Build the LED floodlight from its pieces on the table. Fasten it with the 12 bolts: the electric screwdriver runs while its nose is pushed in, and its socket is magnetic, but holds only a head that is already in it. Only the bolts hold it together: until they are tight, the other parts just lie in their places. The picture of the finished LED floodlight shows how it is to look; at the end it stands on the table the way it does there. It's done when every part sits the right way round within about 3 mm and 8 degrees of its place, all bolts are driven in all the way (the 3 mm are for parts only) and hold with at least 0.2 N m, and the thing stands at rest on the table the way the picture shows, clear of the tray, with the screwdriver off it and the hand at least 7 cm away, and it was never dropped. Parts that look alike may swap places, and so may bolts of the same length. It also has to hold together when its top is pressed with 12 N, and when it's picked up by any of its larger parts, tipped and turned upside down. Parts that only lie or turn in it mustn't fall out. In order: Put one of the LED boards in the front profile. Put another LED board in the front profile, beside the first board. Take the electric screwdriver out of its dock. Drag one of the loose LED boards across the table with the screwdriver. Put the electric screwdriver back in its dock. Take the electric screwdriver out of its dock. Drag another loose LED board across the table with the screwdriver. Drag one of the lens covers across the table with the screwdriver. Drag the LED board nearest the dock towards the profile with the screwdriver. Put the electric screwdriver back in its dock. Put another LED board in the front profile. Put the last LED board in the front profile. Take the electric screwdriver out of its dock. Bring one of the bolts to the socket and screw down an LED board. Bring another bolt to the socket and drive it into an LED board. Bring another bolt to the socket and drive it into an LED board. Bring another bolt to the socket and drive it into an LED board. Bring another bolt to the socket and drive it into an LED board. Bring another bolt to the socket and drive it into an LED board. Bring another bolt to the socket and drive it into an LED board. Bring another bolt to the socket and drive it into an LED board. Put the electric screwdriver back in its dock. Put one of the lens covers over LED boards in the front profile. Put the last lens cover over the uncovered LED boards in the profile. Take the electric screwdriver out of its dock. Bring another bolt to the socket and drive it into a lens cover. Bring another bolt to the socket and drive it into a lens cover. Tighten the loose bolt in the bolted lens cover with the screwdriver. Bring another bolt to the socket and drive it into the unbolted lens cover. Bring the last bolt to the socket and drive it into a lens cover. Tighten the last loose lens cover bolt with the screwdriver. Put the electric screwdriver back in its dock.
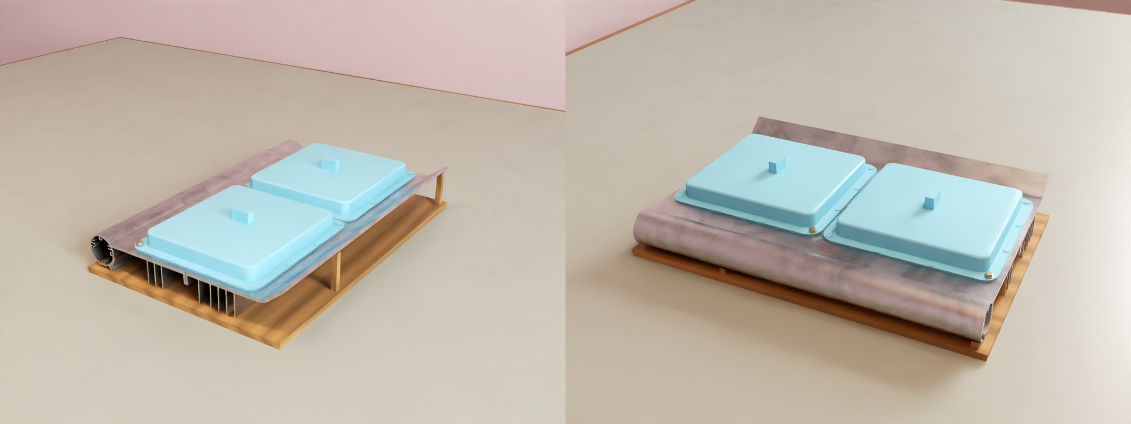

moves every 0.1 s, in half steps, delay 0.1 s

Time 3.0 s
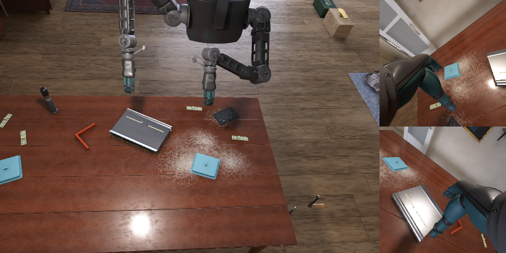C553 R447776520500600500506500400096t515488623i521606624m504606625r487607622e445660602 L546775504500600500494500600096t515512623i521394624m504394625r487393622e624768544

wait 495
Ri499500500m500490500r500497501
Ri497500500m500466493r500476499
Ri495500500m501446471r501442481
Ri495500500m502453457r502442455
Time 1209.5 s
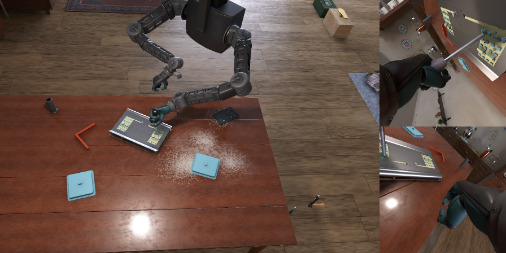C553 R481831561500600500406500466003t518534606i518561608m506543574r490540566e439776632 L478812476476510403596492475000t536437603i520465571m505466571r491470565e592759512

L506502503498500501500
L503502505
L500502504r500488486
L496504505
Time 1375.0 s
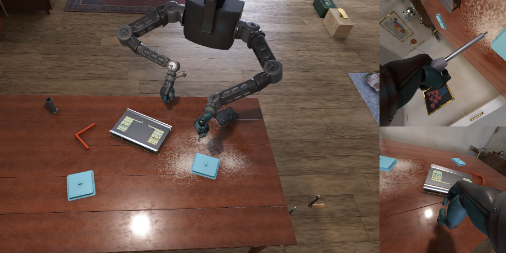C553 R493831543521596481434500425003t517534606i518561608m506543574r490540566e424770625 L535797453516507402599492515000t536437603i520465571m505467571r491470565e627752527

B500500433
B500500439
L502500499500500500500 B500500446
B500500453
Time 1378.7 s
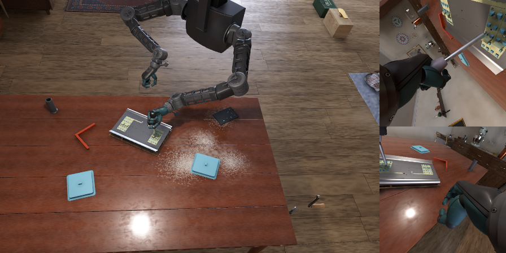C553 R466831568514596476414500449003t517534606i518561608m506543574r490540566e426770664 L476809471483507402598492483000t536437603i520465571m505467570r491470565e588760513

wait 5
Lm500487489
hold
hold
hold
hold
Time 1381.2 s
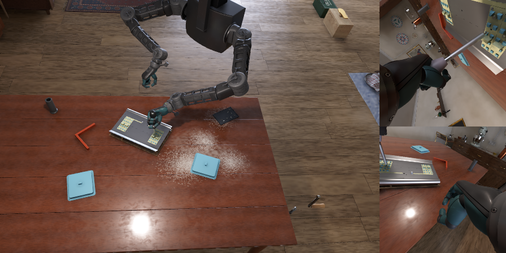C553 R466831568514596476414500449003t517534606i518561608m506543574r490540566e426770664 L476809471483507402598492483000t536437603i520465571m506467570r491470565e588759513

hold
Li501491486
hold
L500500500
L502504499
L503508501
L502506499e497498499
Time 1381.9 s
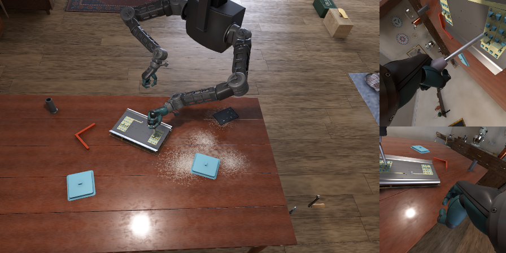C553 R466831568514596476414500449003t517534606i518561608m506543574r490540566e426770664 L476810471483508402598492483000t536437603i520465571m505467570r491470565e588760513

L500504500
hold
L499502498
hold
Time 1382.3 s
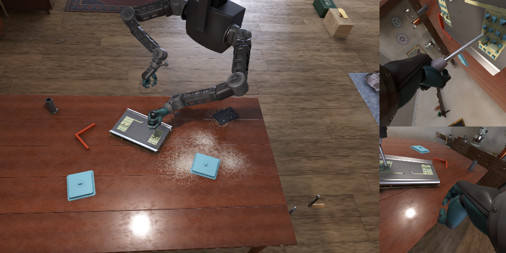C553 R466831568514596476414500449003t517534606i518561608m506543574r490540566e426770664 L476811471483507402598492483000t536437603i520465571m505467570r491470565e588760513

hold
L498500501
L498502501
L500502500
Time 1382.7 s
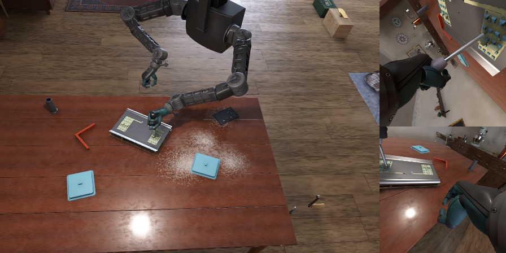C553 R466831568514596476414500449003t517534606i518561608m506543574r490540566e426770664 L476812471483508402598492483000t536437603i520465571m505467570r491470565e588760513

hold
L502502499
hold
L500502500
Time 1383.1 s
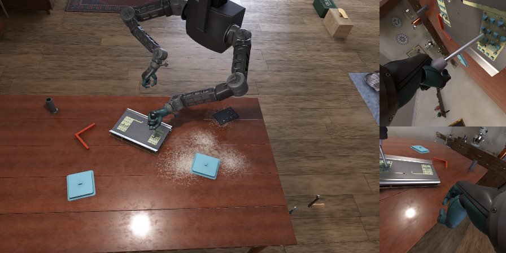C553 R466831568514596476414500449003t517534606i518561608m506543574r490540566e426770664 L476812471483507402598492483000t536437603i520465571m506467570r491470565e588761513

L499502498
L499504498m500487489
hold
L500498500
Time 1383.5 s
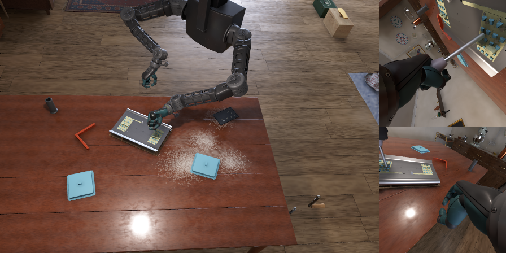C553 R466831568514596476414500449003t517534606i518561608m506543574r490540566e426770664 L476813471483508402598492483000t536437603i520465571m506466571r491470565e587761513

hold
L500498500
hold
hold
hold
hold
hold
hold
hold
hold
Li502491486
hold
hold
hold
hold
Lm500487488
hold
hold
Li501491486
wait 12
Lm499487489
hold
hold
hold
hold
hold
hold
hold
Lm500487488
L500500500
hold
L499502503
L500502504
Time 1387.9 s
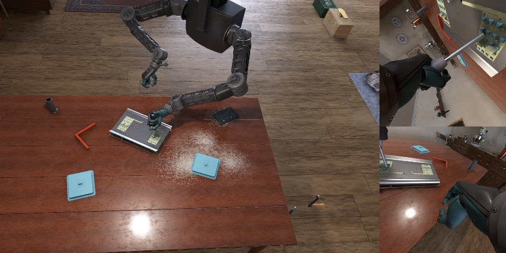C553 R466831568514596476414500449003t517534606i518561608m506543574r490540566e426770664 L476813471483508402598492483000t536437603i520465571m505467570r491470565e588761513

L497502504
L496502502
L496502500r500488487
L498502496
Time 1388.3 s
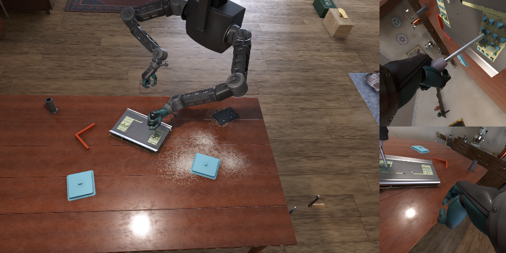C553 R466831568514596476414500449003t517534606i518561608m506543574r490540566e426770664 L476813471483508402598492483000t536437603i519465571m505467570r491469565e587761513

L500502496
L503502496
L505502497
L506502499r499488487
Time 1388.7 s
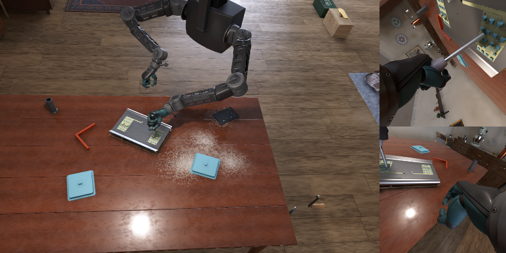C553 R466831568514596476414500449003t517534606i518561608m506543574r490540566e426770664 L476813470483509402598492482000t536437603i519465571m505467570r492469565e588761513

L505502502i502491486m500487489
L505502504
L501502502
L496504502
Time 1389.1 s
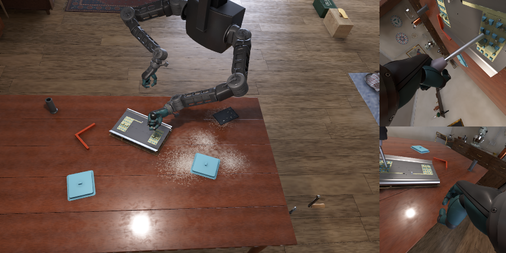C553 R466831568514596476414500449003t517534606i518561608m506543574r490540566e426770664 L477813471483508402598493483000t536437603i520465571m505466571r491470565e588761513

hold
L499506503
L501506502
L501508502
L501508502r498488487
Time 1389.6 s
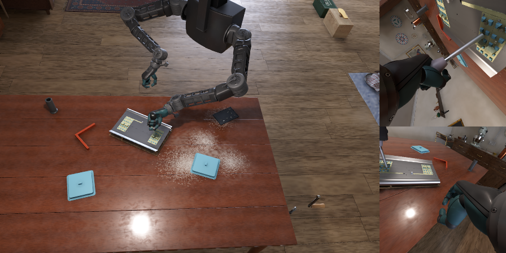C553 R466831568514596476414500449003t517534606i518561608m506543574r490540566e426770664 L476813471483508402598492483000t536437603i520465571m505466571r491469565e588761513

L501508502
hold
L504508503
hold
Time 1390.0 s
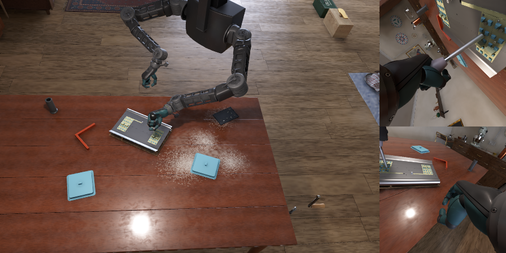C553 R466831568514596476414500449003t517534606i518561608m506543574r490540566e426770664 L476813470483509402598492483000t536437603i520465571m505466571r491470565e588762513

Li501491486
L501508502
hold
hold
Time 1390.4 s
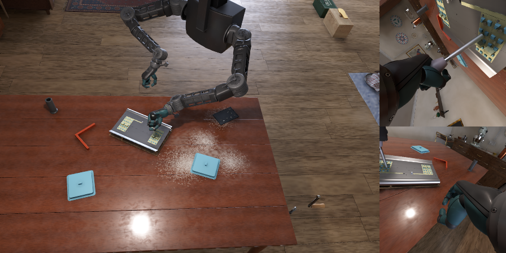C553 R466831568514596476414500449003t517534606i518561608m506543574r490540566e426770664 L476814470483509402598493483000t536437603i519465571m505466571r491470565e588762513

L501508502r499488487
hold
L502508504m501487488
hold
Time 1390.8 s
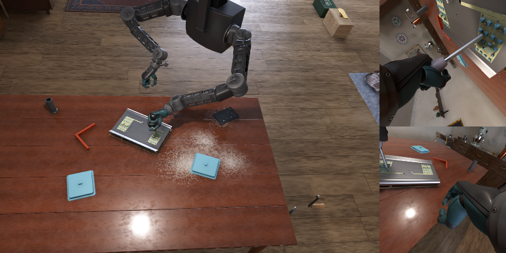C553 R466831568514596476414500449003t517534606i518561608m506543574r490540566e426770664 L476814470483509402598493483000t536437603i519465571m505466571r491470565e588762513

hold
hold
hold
Lm500487489
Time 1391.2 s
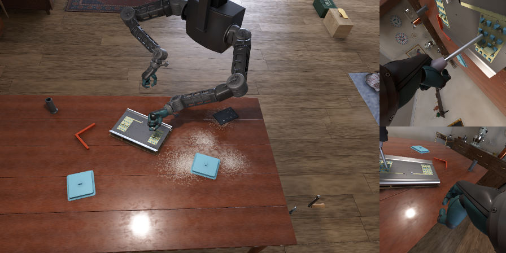C553 R466831568514596476414500449003t517534606i518561608m506543574r490540566e426770664 L476814470483509402598492483000t536437603i519465571m506467570r491470565e588762513

L501508502r500487487
hold
hold
hold
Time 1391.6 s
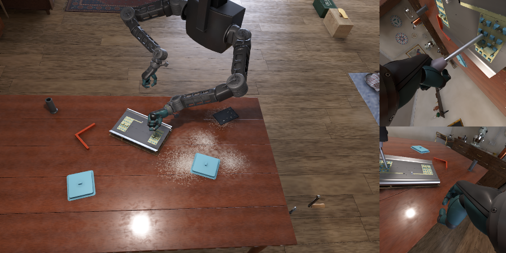C553 R466831568514596476414500449003t517534606i518561608m506543574r490540566e426770664 L476814470483509402598492483000t536437603i520465571m506466571r492469565e588762513

Lm499487489
Lr499488487
L501508502
hold
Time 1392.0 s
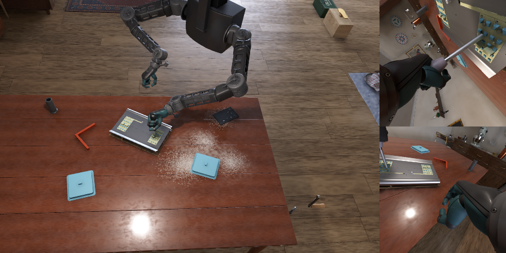C553 R466831568514596476414500449003t517534606i518561608m506543574r490540566e426770664 L476814470483509402598492483000t536437603i519465571m505466571r491469565e588762513

hold
Lr498488487
L503508501
hold
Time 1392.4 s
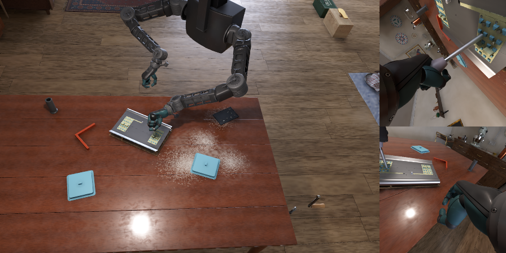C553 R466831568514596476414500449003t517534606i518561608m506543574r490540566e426770664 L476814470483509402598492483000t536437603i519465571m505467570r491470565e588762513

Lm500487489
hold
hold
hold
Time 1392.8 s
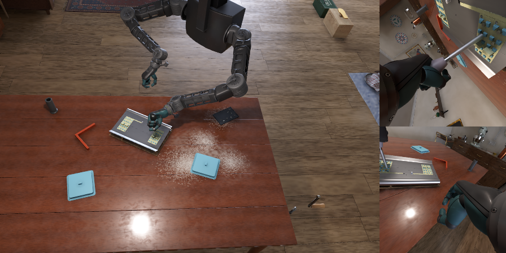C553 R466831568514596476414500449003t517534606i518561608m506543574r490540566e426770664 L476814470484509402598493483000t536437603i519465571m505467570r491470565e588762513

Lr499487487
hold
Li502490487
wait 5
Lr499487487
Lm501487489
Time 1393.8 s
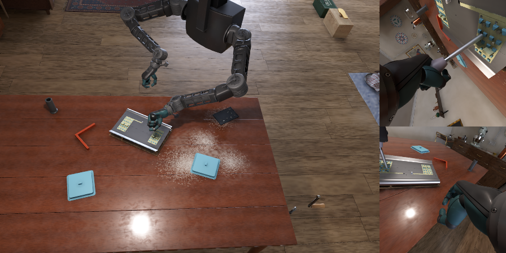C553 R466831568514596476414500449003t517534606i518561608m506543574r490540566e426770664 L476814470483509402598493483000t536437603i520465571m505466571r491470565e588762513

hold
hold
hold
hold
Lm500487488
hold
hold
hold
Lm499487489
Li501491486
hold
hold
hold
Lm500487488
hold
hold
hold
Li502491486
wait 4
L501504502
L501496502
L502482499498500501500
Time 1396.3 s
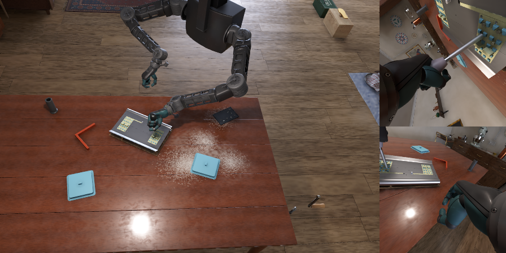C553 R466831568514596476414500449003t517534606i518561608m506543574r490540566e426770664 L476814470483509402598492483000t536437603i520465571m505466571r491469565e588762513

L504466495502498504500
L511448492507494510500e519474494
L528448485518490517500i501491486
L546462484532484526500r499488487
